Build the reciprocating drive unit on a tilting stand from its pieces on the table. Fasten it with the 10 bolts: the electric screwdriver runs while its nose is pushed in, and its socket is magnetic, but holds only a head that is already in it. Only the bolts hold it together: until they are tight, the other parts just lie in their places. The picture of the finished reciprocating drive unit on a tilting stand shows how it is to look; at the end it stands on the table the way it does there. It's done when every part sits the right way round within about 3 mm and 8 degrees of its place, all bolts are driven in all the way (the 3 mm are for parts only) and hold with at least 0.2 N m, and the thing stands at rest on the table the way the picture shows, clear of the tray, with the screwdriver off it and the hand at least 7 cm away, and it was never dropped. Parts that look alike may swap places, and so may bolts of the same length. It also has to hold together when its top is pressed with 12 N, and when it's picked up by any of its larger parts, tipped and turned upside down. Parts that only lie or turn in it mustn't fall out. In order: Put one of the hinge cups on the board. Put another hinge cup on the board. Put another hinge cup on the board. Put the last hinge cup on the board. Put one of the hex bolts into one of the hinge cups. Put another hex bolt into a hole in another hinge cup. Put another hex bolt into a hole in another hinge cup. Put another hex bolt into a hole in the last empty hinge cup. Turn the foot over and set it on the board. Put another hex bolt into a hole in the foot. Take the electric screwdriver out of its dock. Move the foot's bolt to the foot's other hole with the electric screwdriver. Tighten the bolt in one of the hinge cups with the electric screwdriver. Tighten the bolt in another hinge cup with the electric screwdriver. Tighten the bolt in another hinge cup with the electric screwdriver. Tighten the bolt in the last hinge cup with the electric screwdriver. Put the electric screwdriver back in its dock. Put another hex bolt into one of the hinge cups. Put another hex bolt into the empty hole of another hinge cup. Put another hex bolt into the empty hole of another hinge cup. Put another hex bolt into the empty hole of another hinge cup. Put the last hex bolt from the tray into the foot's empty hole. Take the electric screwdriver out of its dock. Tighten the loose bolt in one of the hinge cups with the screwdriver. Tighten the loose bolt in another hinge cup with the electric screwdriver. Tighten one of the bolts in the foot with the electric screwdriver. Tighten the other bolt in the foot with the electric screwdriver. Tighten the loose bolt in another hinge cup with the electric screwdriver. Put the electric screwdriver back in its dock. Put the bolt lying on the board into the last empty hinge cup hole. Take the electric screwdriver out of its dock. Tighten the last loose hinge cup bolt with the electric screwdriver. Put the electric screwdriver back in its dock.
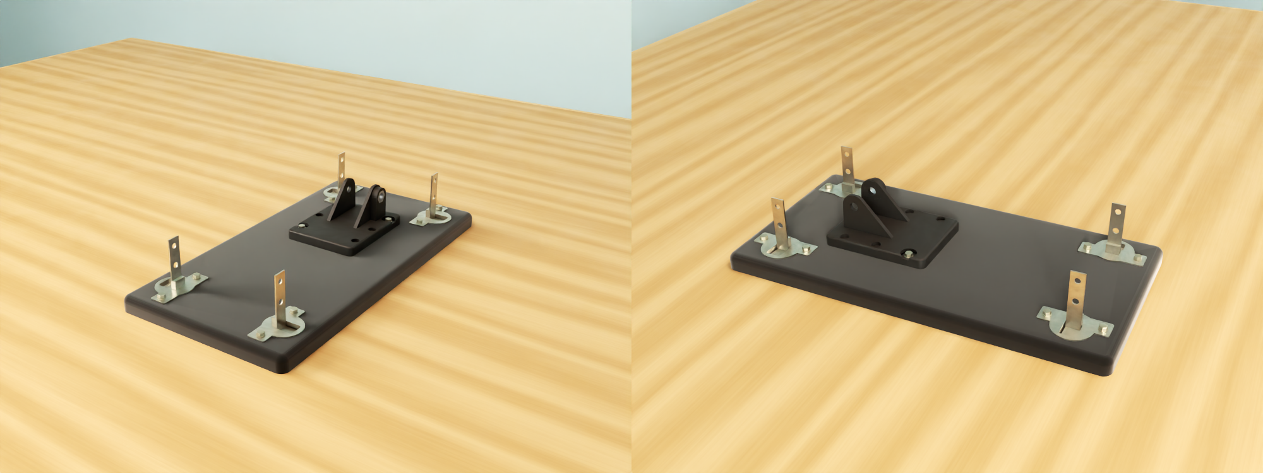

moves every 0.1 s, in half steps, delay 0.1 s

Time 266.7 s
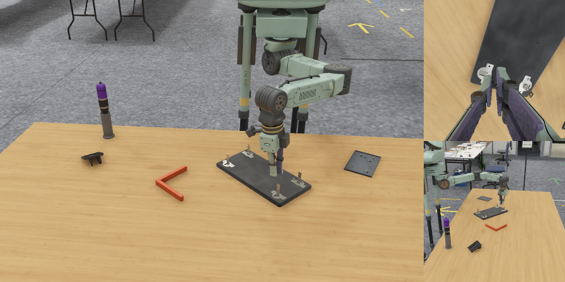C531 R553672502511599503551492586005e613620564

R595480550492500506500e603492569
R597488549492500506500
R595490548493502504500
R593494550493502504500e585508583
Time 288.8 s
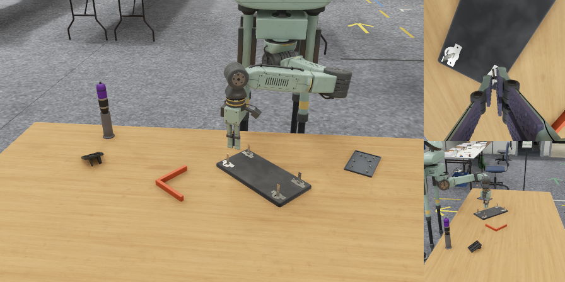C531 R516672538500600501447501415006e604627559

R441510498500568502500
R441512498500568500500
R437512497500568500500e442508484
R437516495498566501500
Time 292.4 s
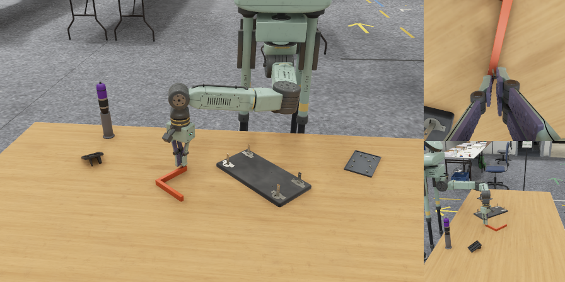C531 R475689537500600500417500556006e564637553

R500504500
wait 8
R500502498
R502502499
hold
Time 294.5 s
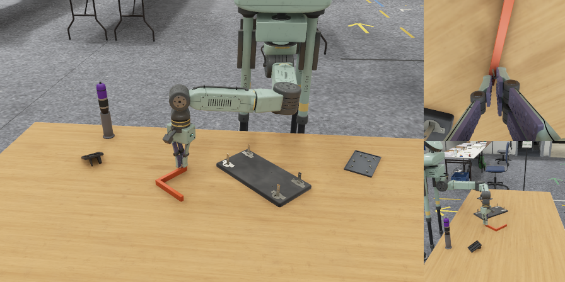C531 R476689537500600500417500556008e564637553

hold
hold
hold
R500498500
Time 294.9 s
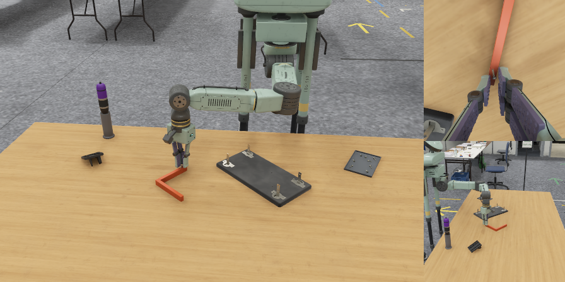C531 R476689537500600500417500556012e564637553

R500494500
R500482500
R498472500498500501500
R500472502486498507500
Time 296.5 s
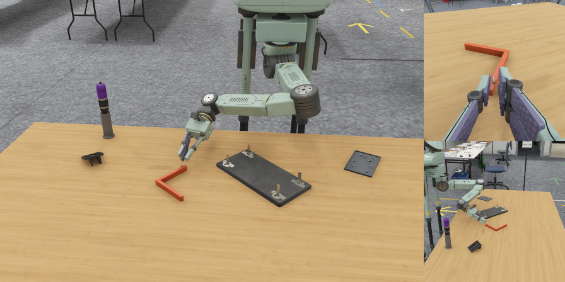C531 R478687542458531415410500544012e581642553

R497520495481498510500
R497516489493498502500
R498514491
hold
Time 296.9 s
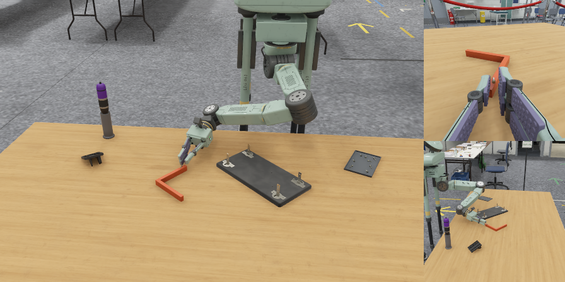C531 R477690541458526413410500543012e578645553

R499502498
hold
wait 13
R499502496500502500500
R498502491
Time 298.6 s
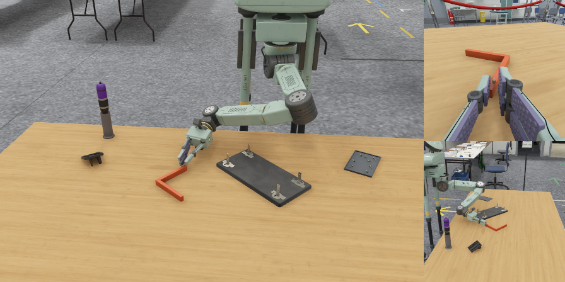C531 R477690540458526413410500544012e579645553

R497502487500502500500
R495502488
R496502491500502500500
R498502493
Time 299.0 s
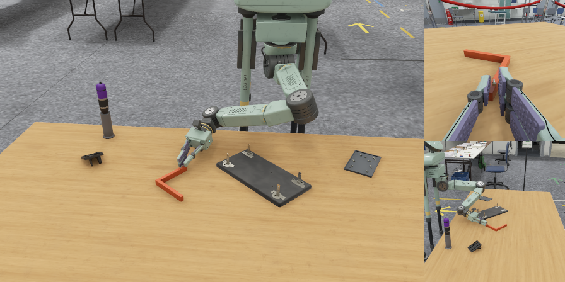C531 R476690538457526414411500545012e579645553

R501502496
hold
hold
hold
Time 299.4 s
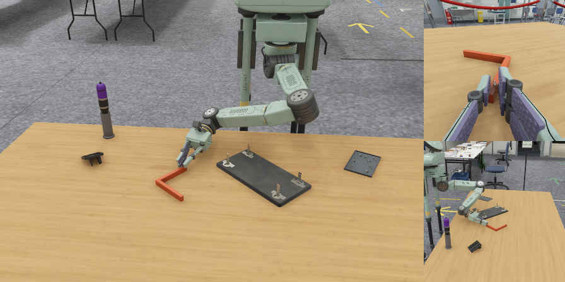C531 R476690538457526414411500545012e580645553

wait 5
R500500500500500500488
hold
hold
hold
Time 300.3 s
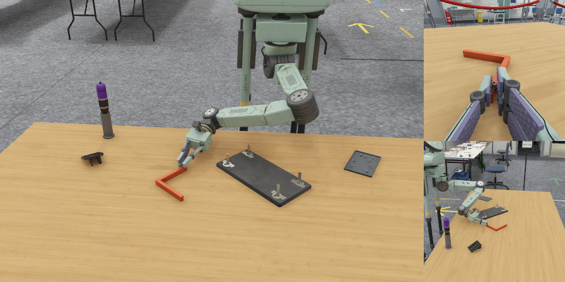C531 R476690538456526414411500545006e580645553

hold
hold
hold
hold
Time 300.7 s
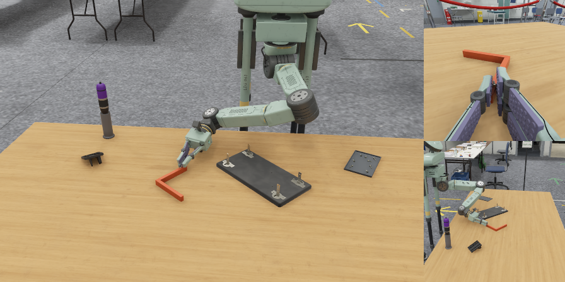C531 R476690538456526414411500545006e580645553

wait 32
R502496499
R502488499
R500474498500500502500
R503466497505498505500
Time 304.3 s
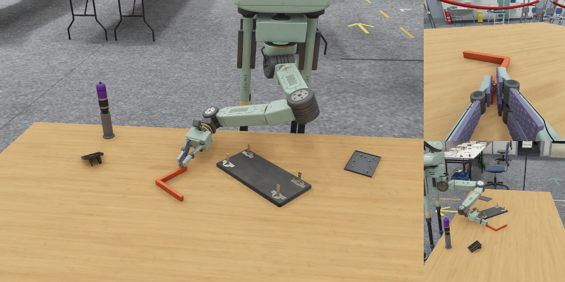C531 R476687538456526414411499545006e580644553

R510464494513494514500
R518472492523488524500e536508505
R526484486534482537500
R531494481540478545500
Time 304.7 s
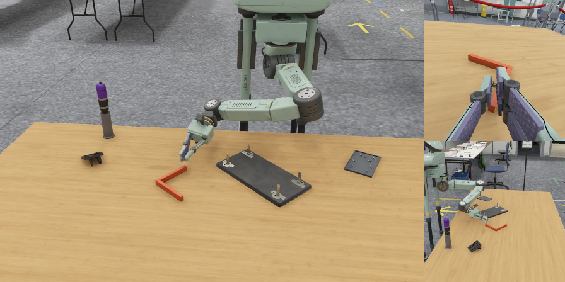C531 R480683536458533415409479536006e587646554

R533496481542476545500
R535498482540474545500
R536498480540470545500
R536498480541468543500
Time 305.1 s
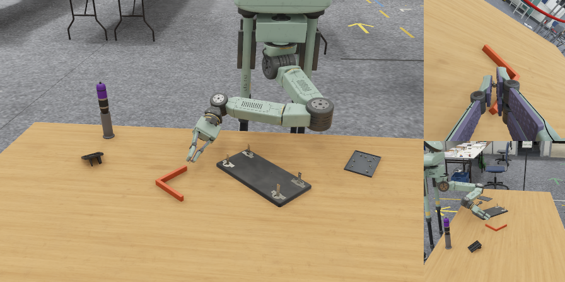C531 R487682531462546420420440503006e598658559

R538498479541466541500
R538498479539464541500
R538498479537462540500
R537498482537460540500
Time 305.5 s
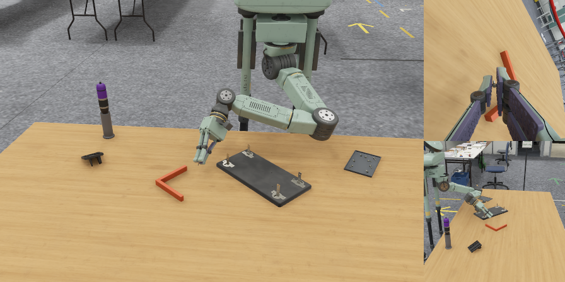C531 R494681527466557425441425470006e602670564

R535498482536460538500e498540518
R533498481536456538500
R533496481537454536500
R533494483535454533500
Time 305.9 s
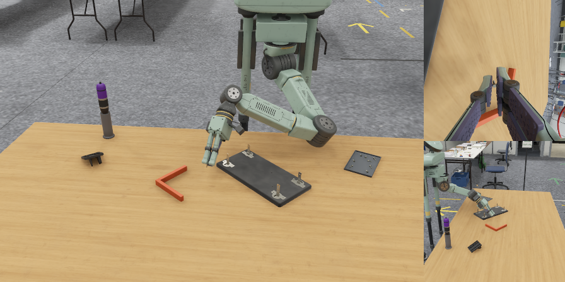C531 R501681524471568432475426437006e600679567

R535492482535452533500
R535494482534450531500
R535498482532448530500
R536500480530448528500e495494497
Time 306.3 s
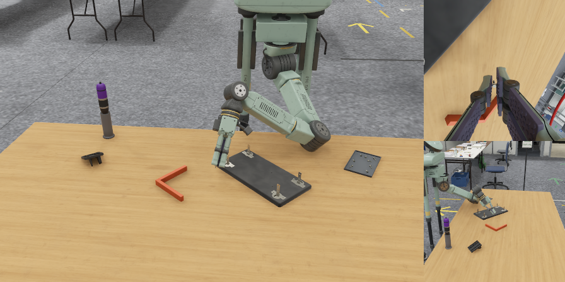C531 R507679521476576440507439421006e597683569

R503500497500498500500
hold
hold
hold
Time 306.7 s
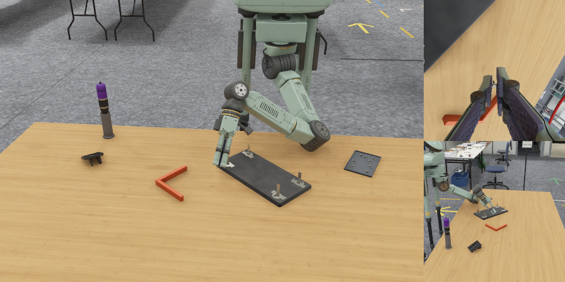C531 R508679520476576440508440421006e597683569

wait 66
R498496500
R498482500e500480500
R498466500e502464500
R500458502e501458502
R500468500
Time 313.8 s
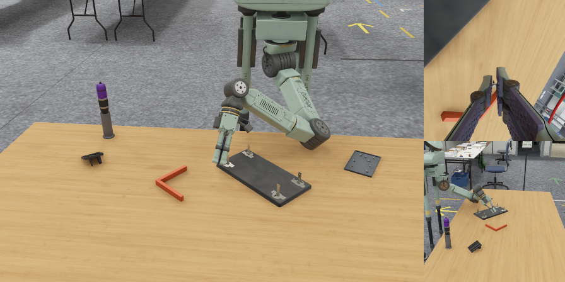C531 R507674520476576440508439421006e597677568

R500484500
R500496500e501494502
hold
hold
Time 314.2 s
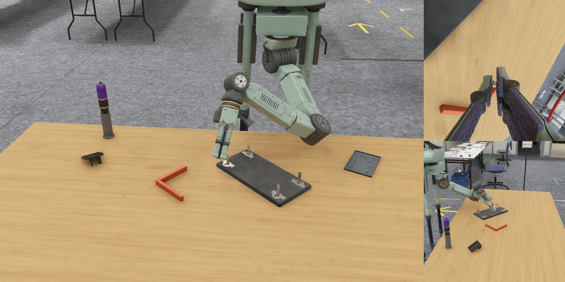C531 R508671520476576440508439421006e597675569

hold
hold
hold
hold
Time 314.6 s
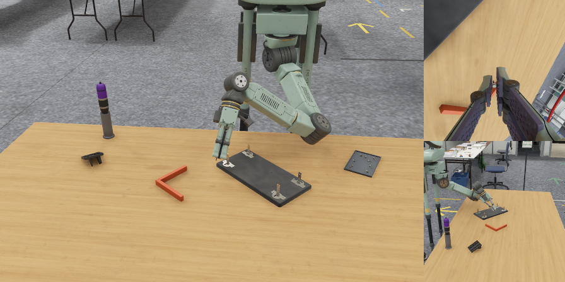C531 R508671520476576440508439421006e597675569

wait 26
Re519474490
Re537446484
Re544428482
Re541426483
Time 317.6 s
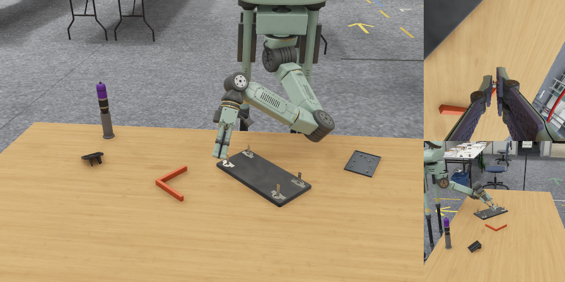C531 R507671520476576439508439421006e602666566

Re539422485
Re534420488
Re529414491
Re527412492
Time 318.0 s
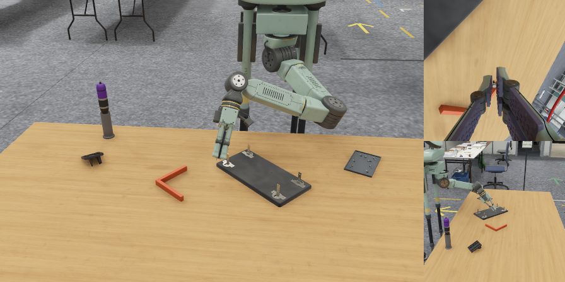C531 R507671520476576439508439421006e609649563

Re522410495
Re517414498
Re510436500
hold
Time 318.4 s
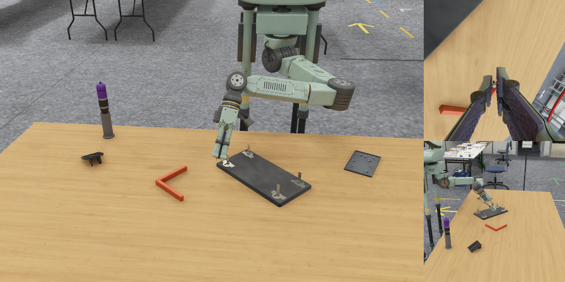C531 R508671520476576439508439421006e612633562

hold
hold
hold
hold
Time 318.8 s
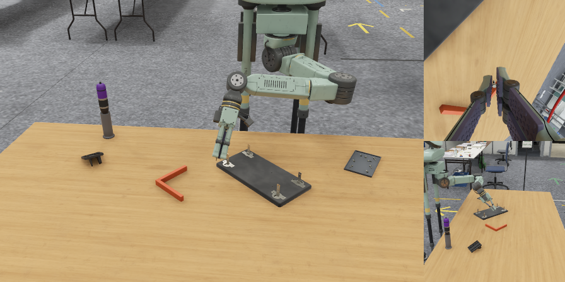C531 R508671520476576440508439421006e612632562

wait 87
R500498500
R500494500
R500482500
R502470500501498502500
R507470496507488506500
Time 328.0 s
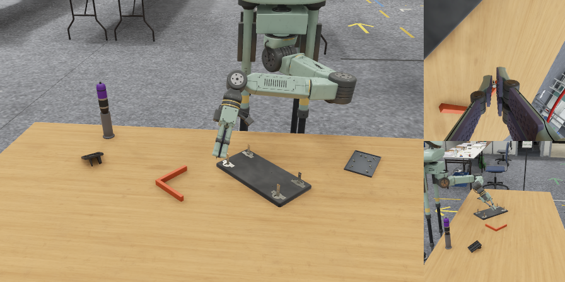C531 R508669520476576440508439421006e612631562

R517476490514476512500
R526492486522464518500e504508501
R535504482527452523500
R538508479529446526500
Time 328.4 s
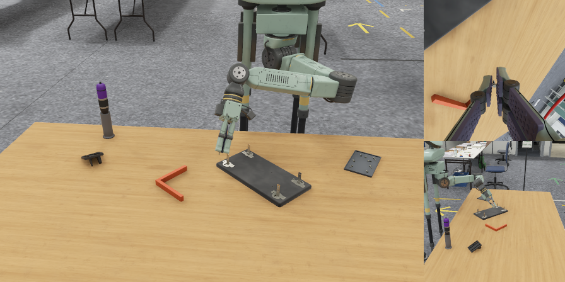C531 R512665518480581444529451418006e613633563

R536508478529444524500
R538510480528442521500
R537510482526442519500e496514499
R539510483524440518500
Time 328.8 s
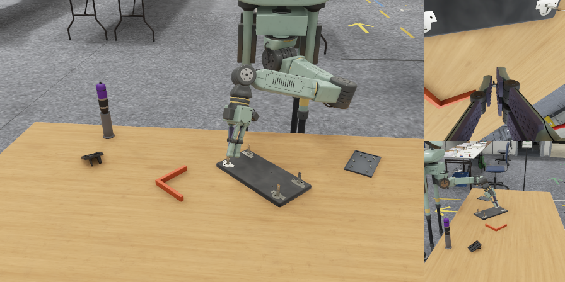C531 R519667514486588455566474430006e612638563

R539510483525440516500
R538512480525438514500
R536508480522438512500e489504495
R535508482520438509500e495488497
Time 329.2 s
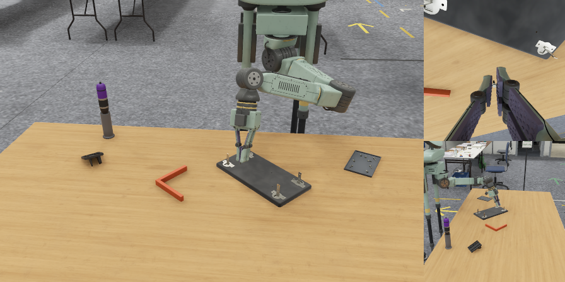C531 R528669510494595468594495467006e611640562

R537508482518438509500e500470498
R540512481519436507500e502464499
R539512483517436504500e502462499
R539510483518436502500e499462498
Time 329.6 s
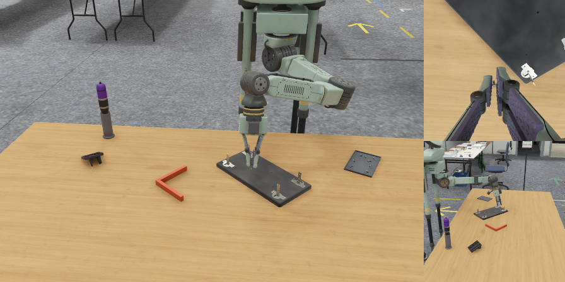C531 R535671506500598478600501506006e611634562

R538506480516436502500e495460497
R538506480515434499500
R539510485513434497500e491466496
R536514486512440495500e490468498
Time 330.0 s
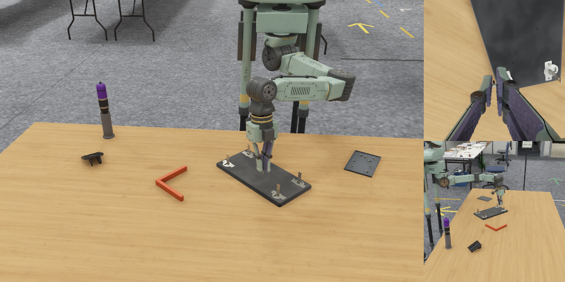C531 R543673503506599492586499550006e609628561

R534514486508446494500
R519530490505464495500
R508542492503480497500
R501548496
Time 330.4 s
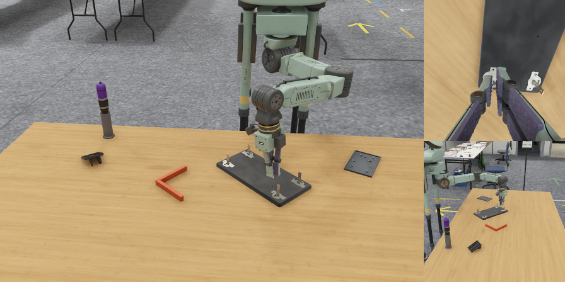C531 R548679500512599501565492576006e607627560

R500538498e502514500
R500524500
R502510500
hold
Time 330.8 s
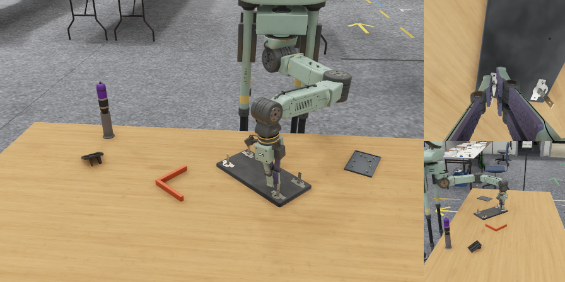C531 R548684500512599501564492576006e607630560

hold
hold
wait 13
R500502500
R502506500500498502500
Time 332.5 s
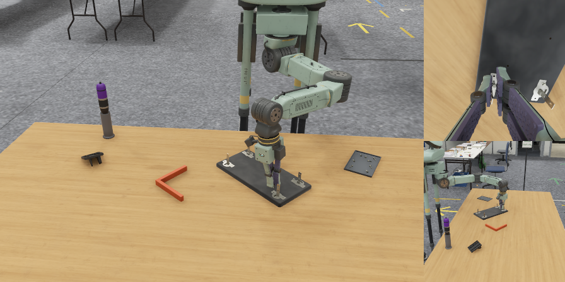C531 R548685500512599501564492576006e608630560

R504508501499498504500
R504508501
R504508501
R502510500
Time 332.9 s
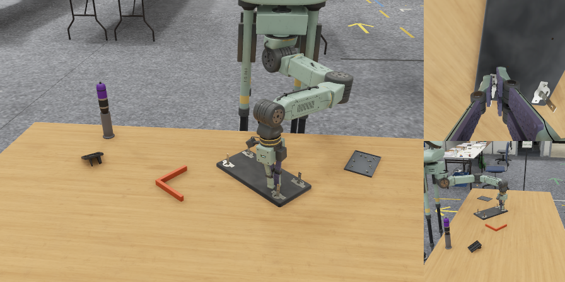C531 R549686500510599500564493577006e609631561

R502510500
R500508500
hold
R500502500
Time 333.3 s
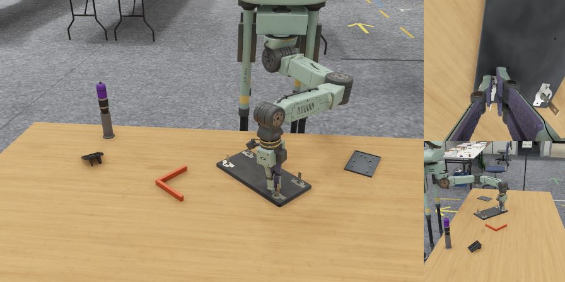C531 R549688500510599500564493577006e609632561

R500502500
R500504500
R500504498
R500504498
R498504500
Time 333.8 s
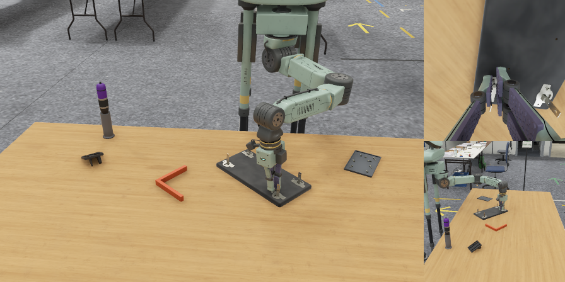C531 R549689500510599500564493577006e609632561

R500506502
R500500500
hold
hold
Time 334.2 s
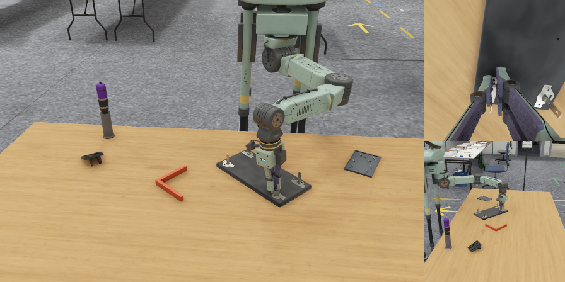C531 R549689500510599500564493577006e609633561

hold
hold
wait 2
R502500500
R502502500
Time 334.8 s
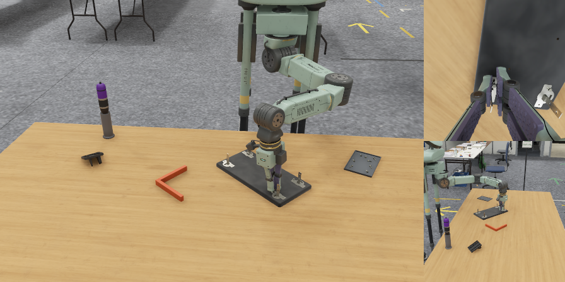C531 R549689500510599500564493577006e609633561

hold
hold
hold
hold
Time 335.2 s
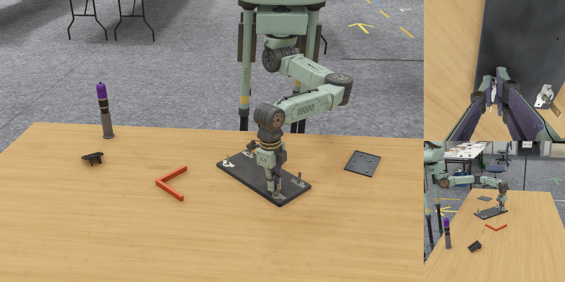C531 R549689500510599500564493577006e609633561

hold
hold
hold
hold
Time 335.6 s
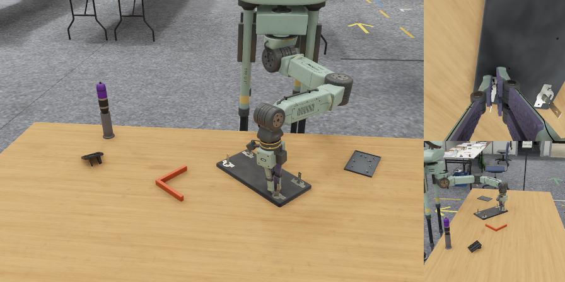C531 R549689500510599500564493577006e609633561

hold
hold
R500504502
hold
